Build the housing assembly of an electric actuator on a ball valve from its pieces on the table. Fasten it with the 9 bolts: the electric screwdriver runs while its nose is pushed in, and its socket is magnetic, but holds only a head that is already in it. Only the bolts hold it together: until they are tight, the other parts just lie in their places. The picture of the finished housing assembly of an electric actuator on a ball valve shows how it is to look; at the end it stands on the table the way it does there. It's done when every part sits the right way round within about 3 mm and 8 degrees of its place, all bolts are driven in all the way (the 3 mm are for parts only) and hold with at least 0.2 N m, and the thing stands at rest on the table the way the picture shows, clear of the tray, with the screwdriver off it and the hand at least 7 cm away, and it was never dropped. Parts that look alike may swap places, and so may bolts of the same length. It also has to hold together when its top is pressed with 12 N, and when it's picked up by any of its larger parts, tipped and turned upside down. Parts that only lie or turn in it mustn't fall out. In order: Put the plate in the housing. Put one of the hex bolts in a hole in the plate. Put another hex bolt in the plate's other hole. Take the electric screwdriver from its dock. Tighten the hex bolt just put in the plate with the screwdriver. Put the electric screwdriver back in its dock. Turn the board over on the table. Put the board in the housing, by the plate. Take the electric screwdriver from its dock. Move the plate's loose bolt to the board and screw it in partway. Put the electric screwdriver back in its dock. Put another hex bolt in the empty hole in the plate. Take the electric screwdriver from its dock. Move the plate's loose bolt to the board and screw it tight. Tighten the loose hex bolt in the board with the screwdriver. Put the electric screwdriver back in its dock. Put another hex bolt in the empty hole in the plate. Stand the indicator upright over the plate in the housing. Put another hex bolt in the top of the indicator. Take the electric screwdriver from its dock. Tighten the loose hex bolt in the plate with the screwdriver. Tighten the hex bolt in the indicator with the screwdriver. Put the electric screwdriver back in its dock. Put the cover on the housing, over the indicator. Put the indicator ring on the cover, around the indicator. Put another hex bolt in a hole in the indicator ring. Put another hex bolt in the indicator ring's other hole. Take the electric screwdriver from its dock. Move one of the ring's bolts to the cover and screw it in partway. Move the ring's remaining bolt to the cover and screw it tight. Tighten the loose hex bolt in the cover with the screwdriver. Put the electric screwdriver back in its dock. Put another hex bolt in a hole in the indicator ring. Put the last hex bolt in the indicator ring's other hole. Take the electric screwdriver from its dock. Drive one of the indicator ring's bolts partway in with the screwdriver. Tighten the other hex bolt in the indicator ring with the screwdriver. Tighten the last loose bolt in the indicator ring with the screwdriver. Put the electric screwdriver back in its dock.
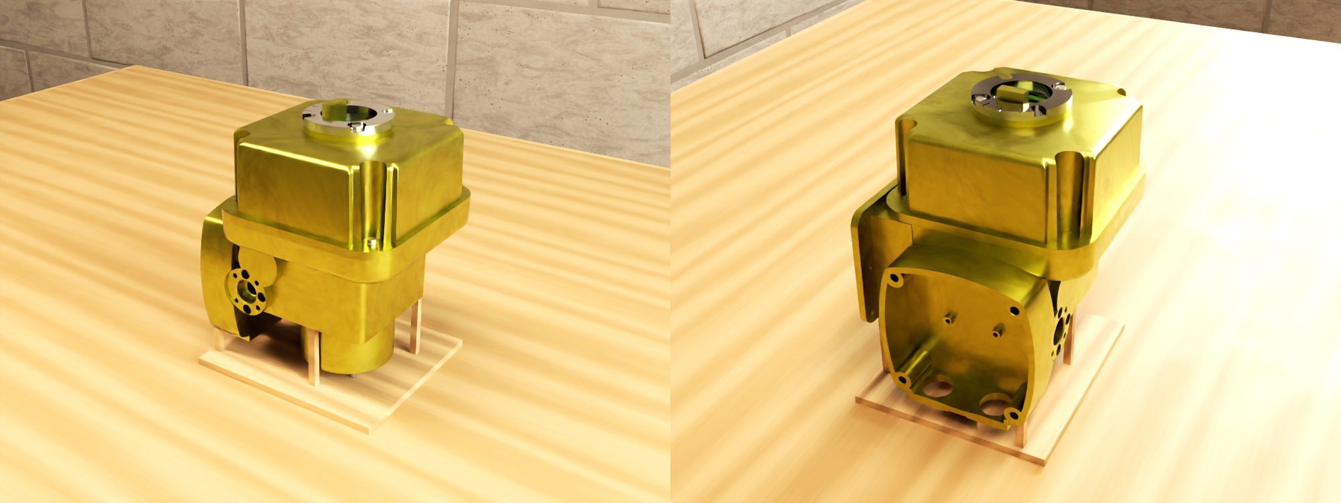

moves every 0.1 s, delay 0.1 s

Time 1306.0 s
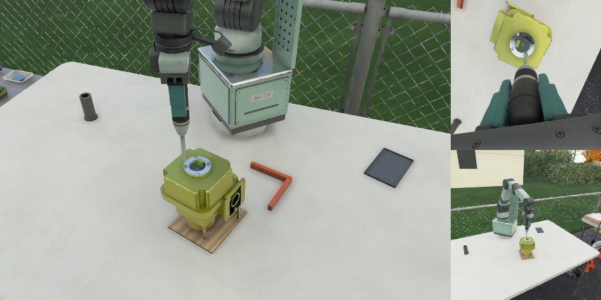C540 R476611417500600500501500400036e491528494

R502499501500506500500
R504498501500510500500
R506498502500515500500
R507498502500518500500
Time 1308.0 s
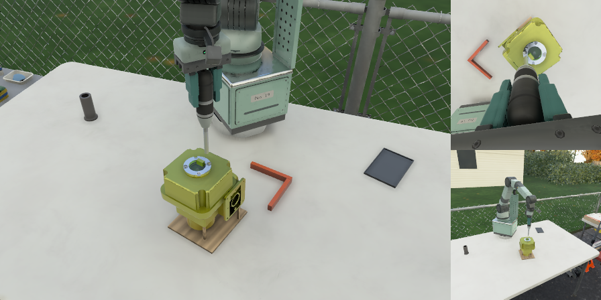C540 R488609420500600500410500457036e501525497

R500499500
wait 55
R500500500
R501502499
R502506498
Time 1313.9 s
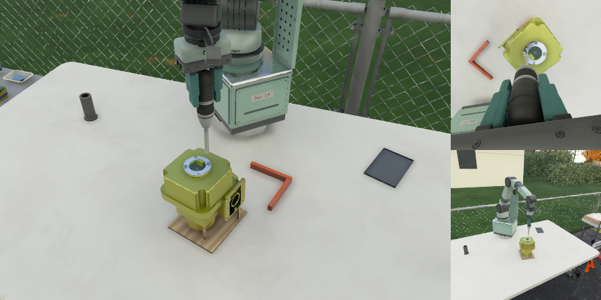C540 R488609420500600500409500458036e502525497

R503510497
R503511497
R502509498
R501505499
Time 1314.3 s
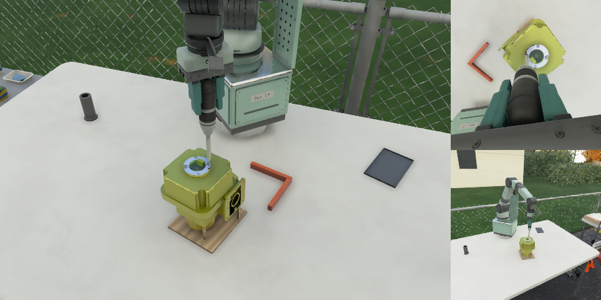C540 R489613419500600500409500458036e502526495

R500502499
hold
hold
R500499500
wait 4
R500500500
hold
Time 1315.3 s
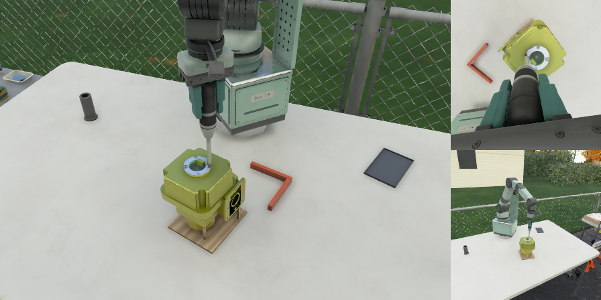C540 R489614419500600500409500458036e502527494

R500500500
R500500500
hold
R500501500
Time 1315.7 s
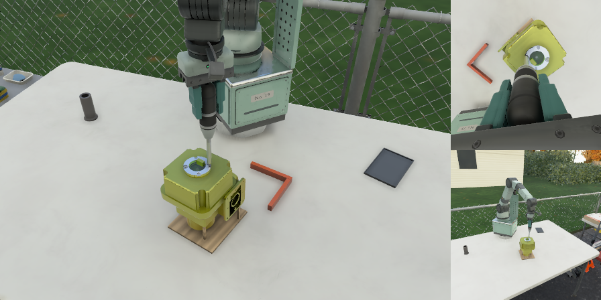C540 R489615419500600500409500458036e502527494

R500500500
hold
R499499500500494500500
R498500501500488500500
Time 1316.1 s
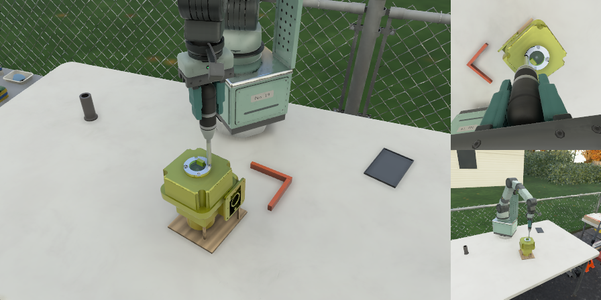C540 R489615419500600500409500458036e502527494

R499500500500485500500
R500500500500484500500
R500500499500484500500
R500500499500484500500
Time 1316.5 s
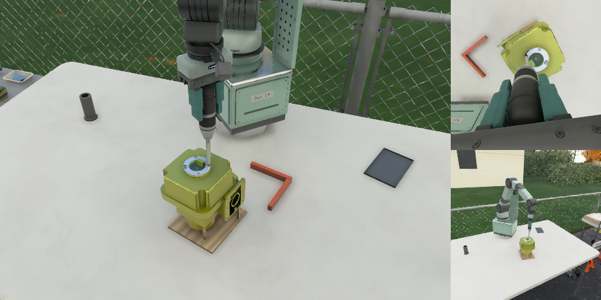C540 R489615419500600500419500441036e500527494

R501500499499484500500
R501500500499484500500
R501500501499484500500
R501500501500485500500
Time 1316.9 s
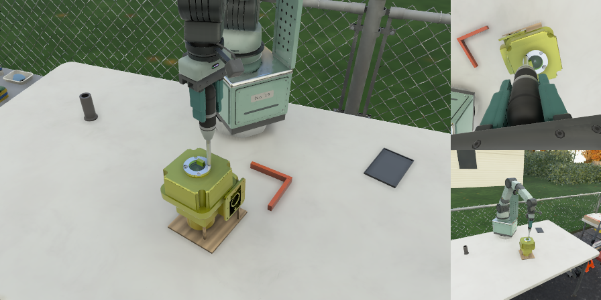C540 R489616419500600500435500424036e499527494

R500500501500485500500
R500500501500484500500
R499500501500484499500
R499500500500484500500
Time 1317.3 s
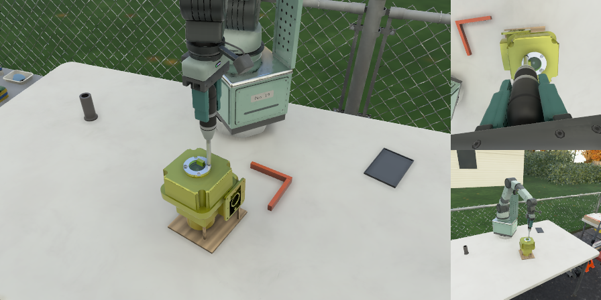C540 R489616419499600500454500411036e499527495

R499499500500485500500
R499500499500485500500
R500500499500484500500
R501500500500484501500
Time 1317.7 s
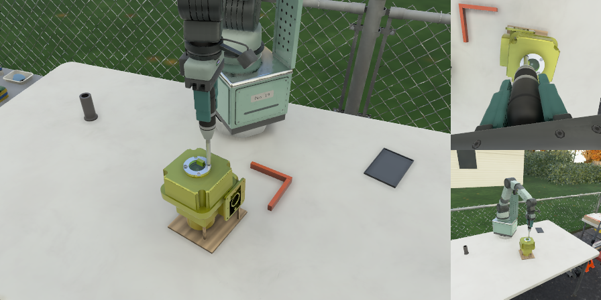C540 R489616419500600500475500403036e497527495

R501500500499484500500
R500500500499485500500
R500500500500491500500
hold
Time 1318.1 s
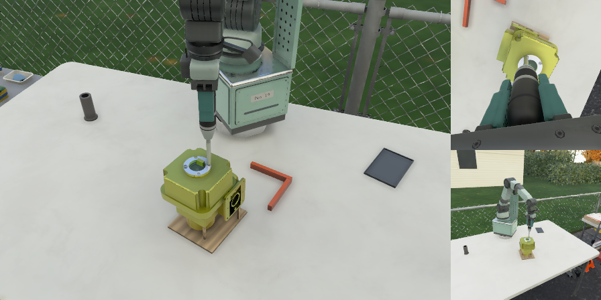C540 R489616419500600500498500400036e496527495

hold
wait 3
R501500500
R503500500
R502500501
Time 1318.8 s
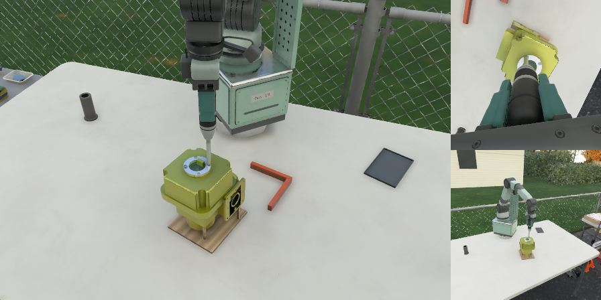C540 R489616419500600500501500400036e496527495

R500500502
R498500501
R497500500
R498500498
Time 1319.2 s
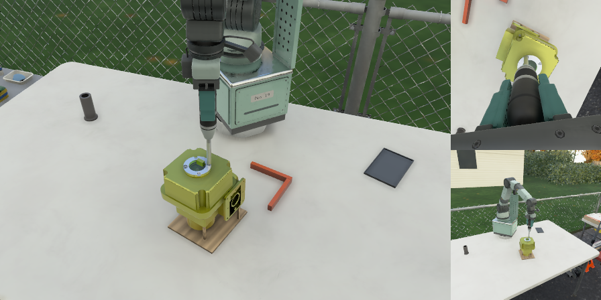C540 R489616420499600499501499400036e496527495

R499500497
R501500497
R502500499
R503500501
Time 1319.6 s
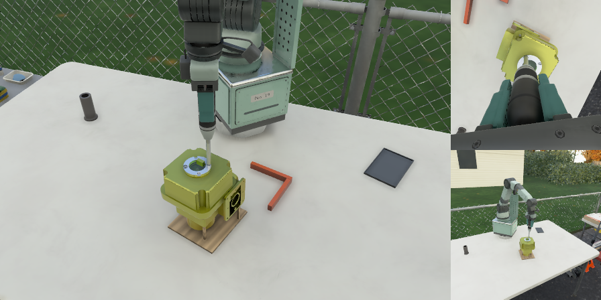C540 R489616419500600501501501400036e496527494

R502500502
R500500502
R499501501
R498500500
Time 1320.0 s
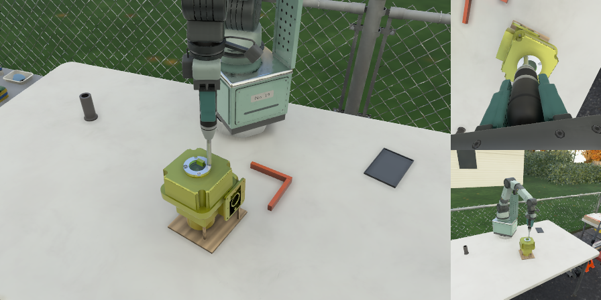C540 R489616419499600500501500400036e496527495

R498500499
R499500498
R501500498
hold
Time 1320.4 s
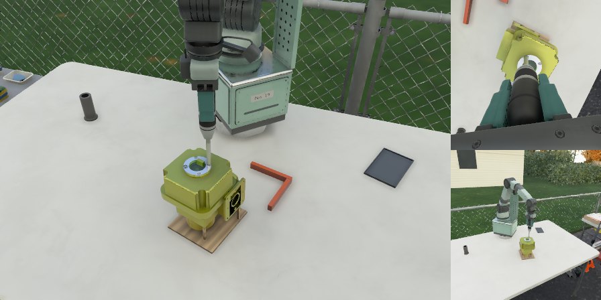C540 R489616419500600500501500400036e496527495

R502500500
R501500501
hold
R500501501
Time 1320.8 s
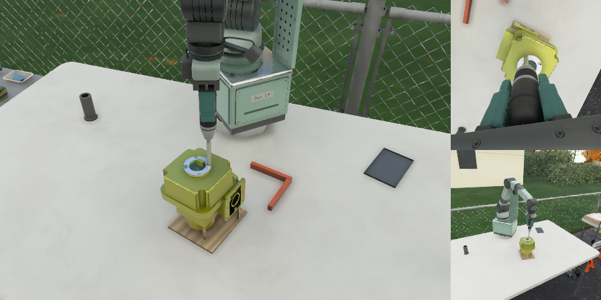C540 R489616419499600500501500400036e496527495

R499500501
R499500500
R499500499
R500500498
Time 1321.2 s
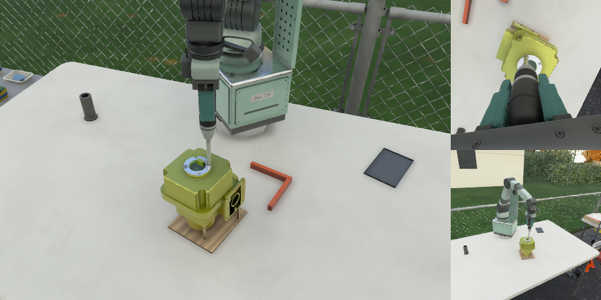C540 R489616419500600500501500400036e496527495

R501501499
hold
R500500500
R500500500
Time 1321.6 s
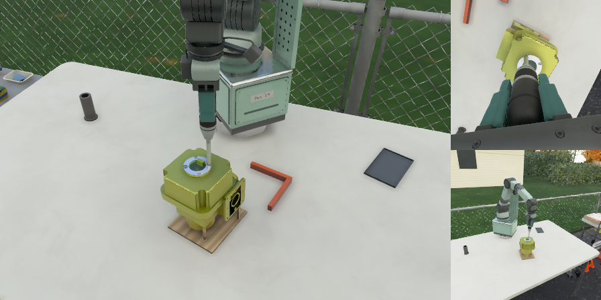C540 R489616419499600501501501400036e496527494

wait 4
R500500500
hold
Re506499500
hold
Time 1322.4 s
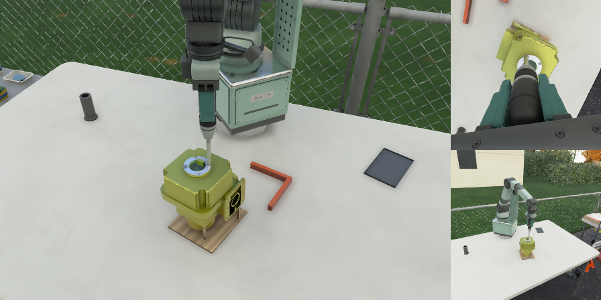C540 R489616419499600500501500400036e496527495

hold
hold
hold
hold
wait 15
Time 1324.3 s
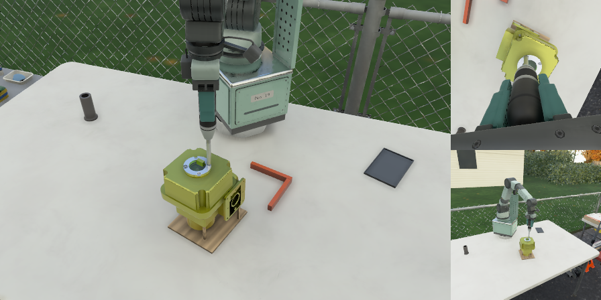C540 R489616419499600500501500400036e498527494

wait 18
R500501500
R500502500
R500503500
hold
hold
R500503500
hold
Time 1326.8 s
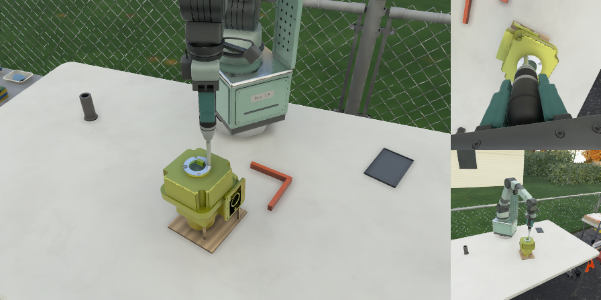C540 R489616419500600500501500400036e498527494

hold
hold
R500503500
hold
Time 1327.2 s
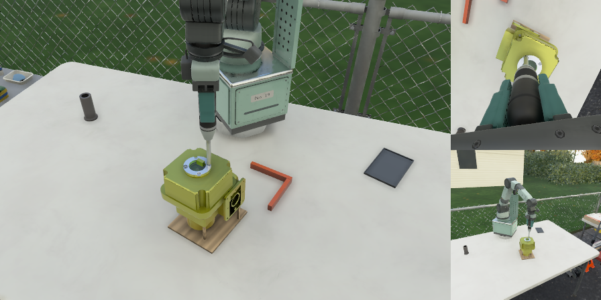C540 R489616419500600500501500400036e498527494

hold
R500503500
hold
hold
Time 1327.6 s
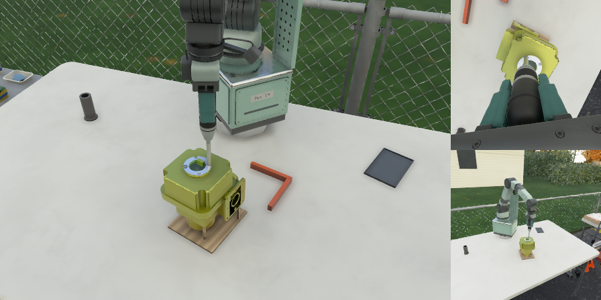C540 R489616419500600500501500400036e498527494

hold
R500503500
hold
hold
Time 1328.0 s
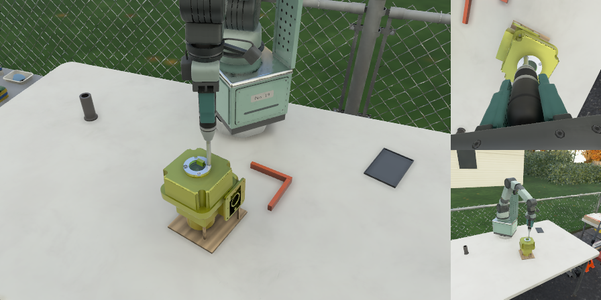C540 R489616419500600500501500400036e498527494

R500503500
hold
hold
hold
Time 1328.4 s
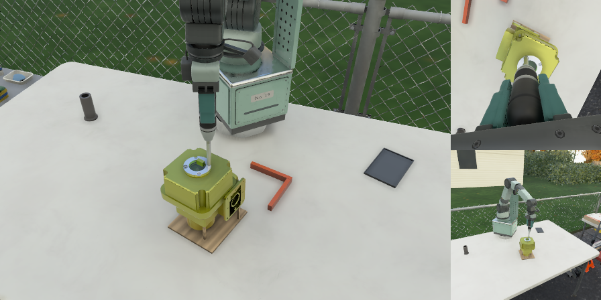C540 R489617419500600500501500400036e498527494

hold
hold
hold
hold
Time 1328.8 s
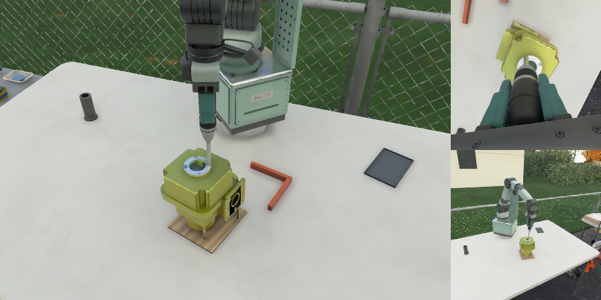C540 R489617419500600500501500400036e498527494

R500503500
hold
R500503500
R500503500
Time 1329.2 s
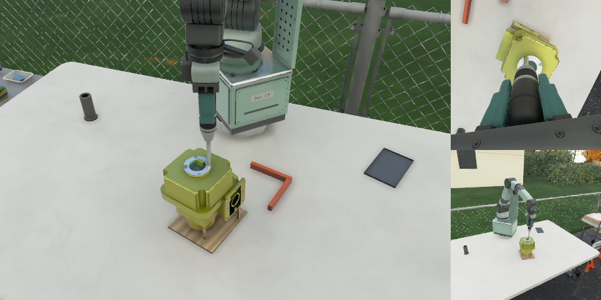C540 R489617419500600500501500400036e498527494

R500504500
hold
hold
hold
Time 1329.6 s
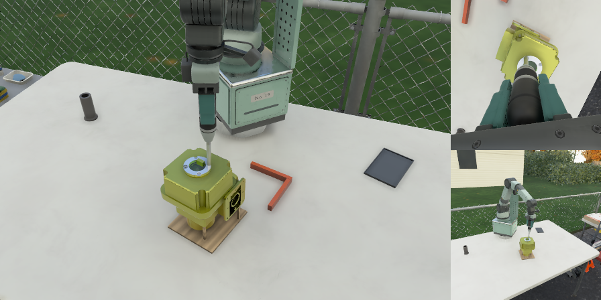C540 R489617419500600500501500400036e498527494

R500503500
hold
R500504500
hold
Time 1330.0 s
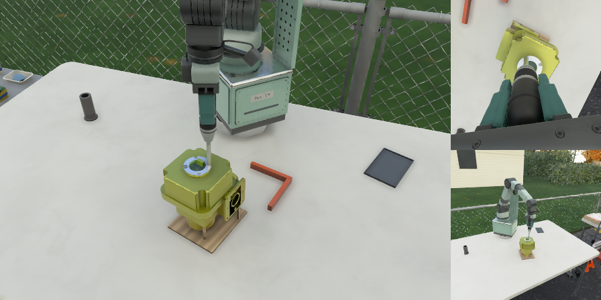C540 R489617419500600500501500400036e498527494

hold
hold
R500504500
hold
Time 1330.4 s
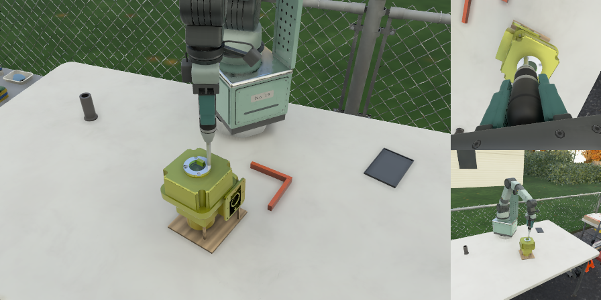C540 R489618419500600500502500400036e498527494

hold
hold
hold
hold
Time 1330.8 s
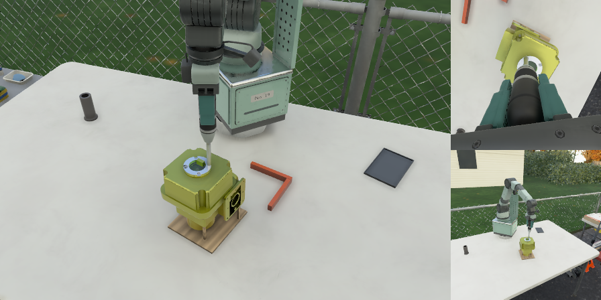C540 R489618419500600500501500400036e498527494

hold
hold
hold
hold
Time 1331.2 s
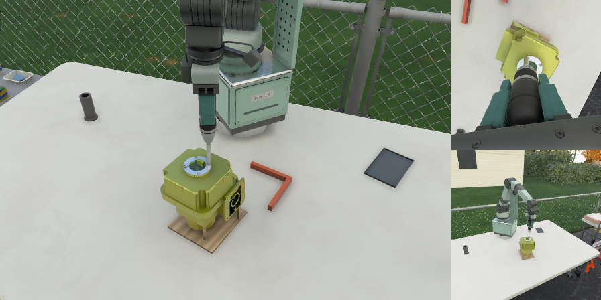C540 R489618419500600500501500400036e498527494

hold
hold
hold
R500499500
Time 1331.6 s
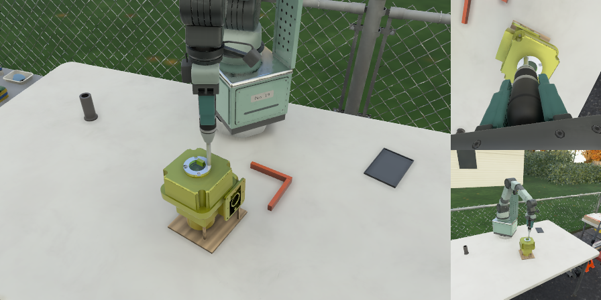C540 R489618419500600500501500400036e498527494

R500494500
R500489500500501500500
R499483500500503500500
R496484499500509500500
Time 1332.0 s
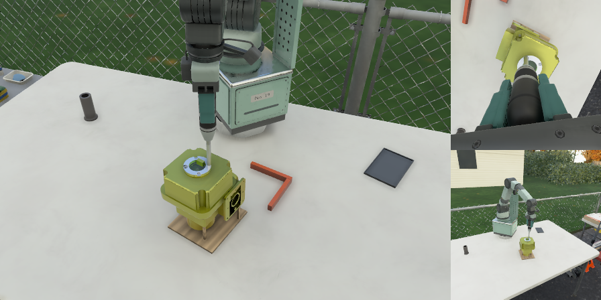C540 R489616419500600500500500400036e498527494

R494491499500515500500
R492495499500519500500
R492497499500519500500
R491497499500520500500
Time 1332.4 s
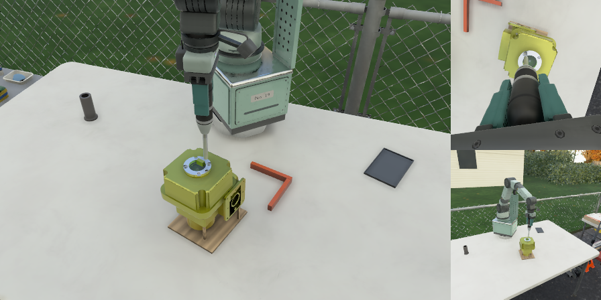C540 R487612419500600500481500402036e498526495

R491497499499520500500
R491497499499520500500
R491497499500519500500
R492497499500519500500
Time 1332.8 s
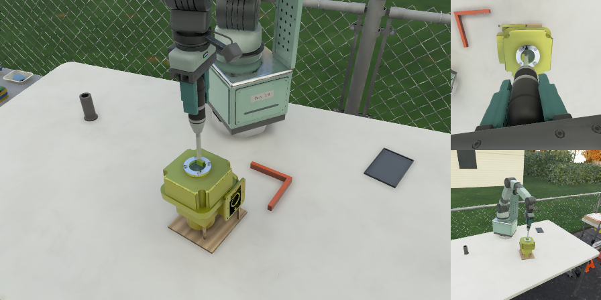C540 R483611419500600500454500411036e498527495

R492497499500519500500
R492497500500519500500
R491497500500519500500
R491497499500520501500
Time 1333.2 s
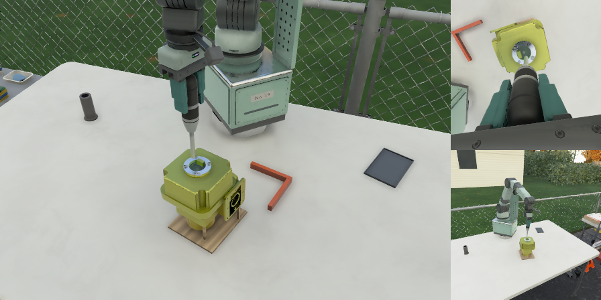C540 R480610418500600500432500427036e498527494

R492497499500519501500
R493497499500517500500
R493498499500515500500
R495498499500511500500
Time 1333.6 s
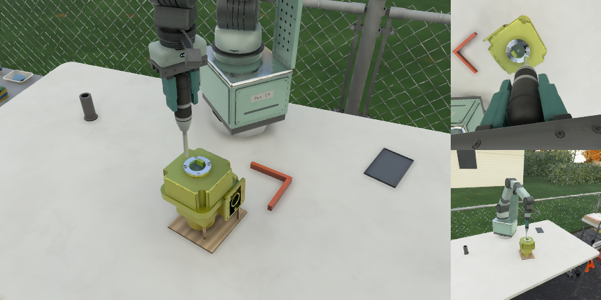C540 R476609418499600500414499448036e498527493

R497498500500507500500
R498498500
hold
R500499500500500500500
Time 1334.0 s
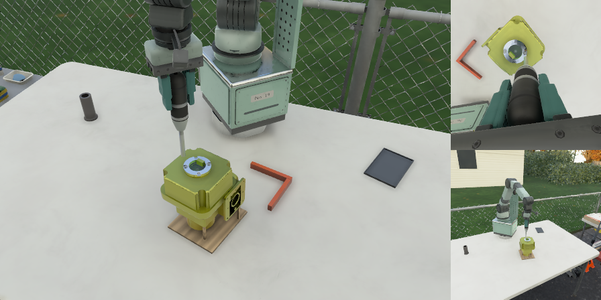C540 R475609418499600500409500458036e498528493

hold
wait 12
R500501500
R501504499
R502509498
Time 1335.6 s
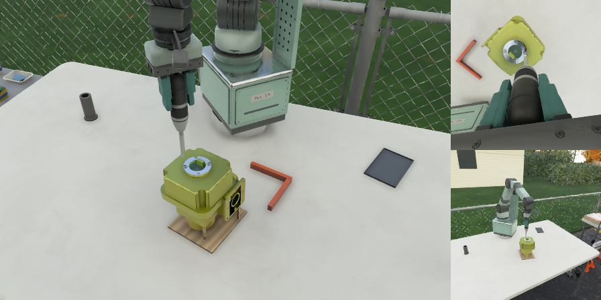C540 R475609418499600500409500458036e498528493

R503513497
R502513497
R502511498
R501506499
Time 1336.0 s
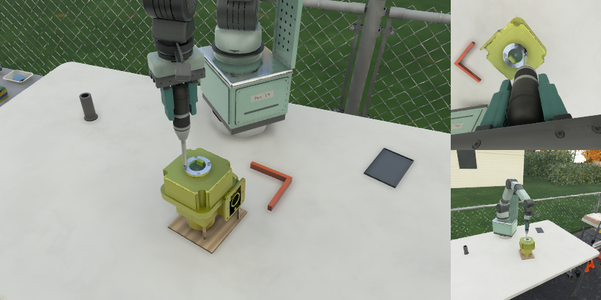C540 R476615417499600500409499458036e498529491

R500503500
R499502500
hold
hold
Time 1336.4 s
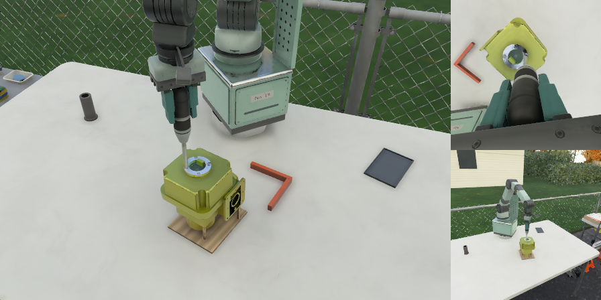C540 R476616417500600500409500458036e498529490

hold
hold
hold
hold
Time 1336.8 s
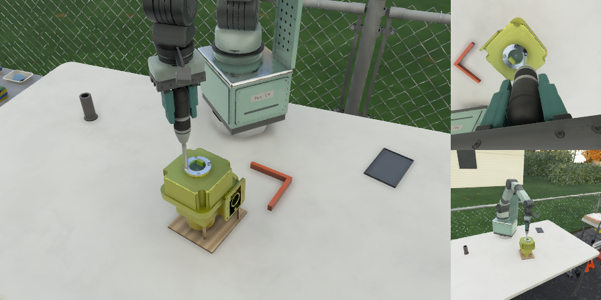C540 R476616416500600500409500458036e498529490

hold
R499502500
R499503500
hold
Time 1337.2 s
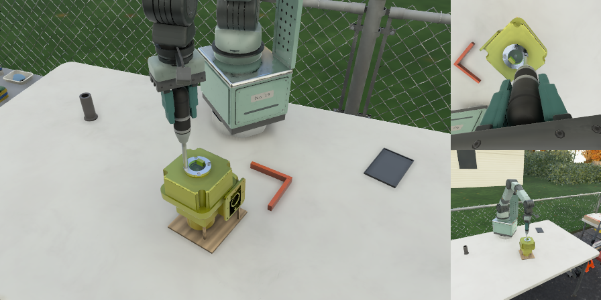C540 R476616416500600500409500458036e498529490

R500503500
R500503500
R500504500
hold
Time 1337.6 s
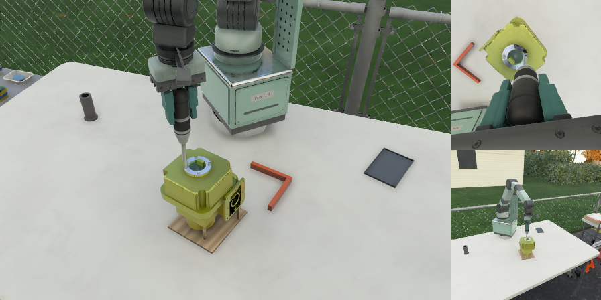C540 R476616416499600500409499458036e498530490

hold
hold
R500503500
hold
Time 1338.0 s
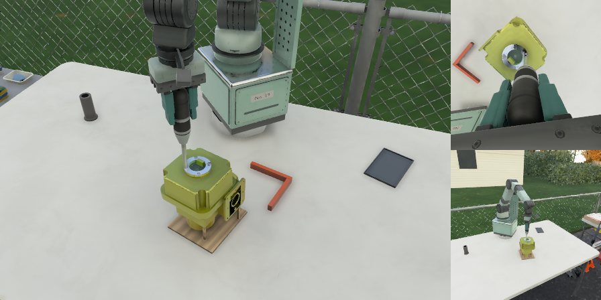C540 R476617416499600500409499458036e498530490

R500503500
hold
R500504500
hold
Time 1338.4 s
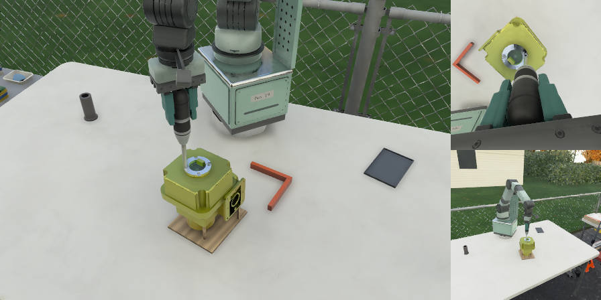C540 R476617416499600500409500458036e498530490

hold
hold
hold
R500503500
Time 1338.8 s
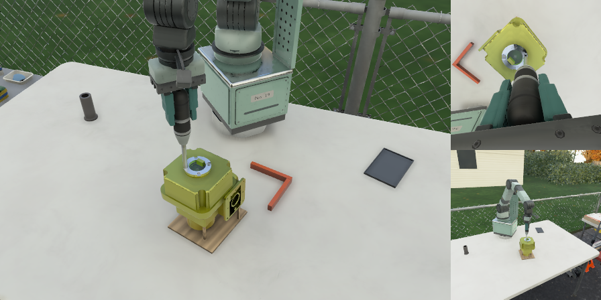C540 R476617417499600500409499458036e498530490

hold
R500504500
hold
R500503500
